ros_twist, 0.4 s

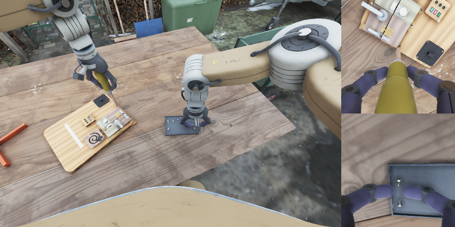R 389 -106 18, 0 -12 -99, 4 99 -12, 12, tips 0 -14 130, 0 14 130. L 490 253 160, 2 -1 -100, 19 98 -1, 22, tips 0 19 145, 0 -20 146. Base. Head 0 57. Camera 94 1 580, 54 0 -84, 0 -100 0

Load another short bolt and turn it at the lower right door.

right_twist: {linear: {x: 0.000, y: 0.000, z: 0.000}, angular: {x: 0.00, y: 0.00, z: 0.00}}
right_gripper: {position: 0.012}
right_thumb: {thumb_x: 0.000, thumb_y: 0.000, thumb_z: 0.000}
right_index: {index_x: 0.000, index_y: 0.000, index_z: 0.000}
left_twist: {linear: {x: 0.003, y: -0.007, z: -0.001}, angular: {x: 0.00, y: 0.00, z: 0.00}}
left_gripper: {position: 0.007}
left_thumb: {thumb_x: 0.000, thumb_y: -0.002, thumb_z: -0.002}
left_index: {index_x: 0.000, index_y: 0.000, index_z: 0.000}
cmd_vel: {linear: {x: 0.000, y: 0.000}, angular: {z: 0.000}}
head: {pan: 0.00, tilt: 0.00}
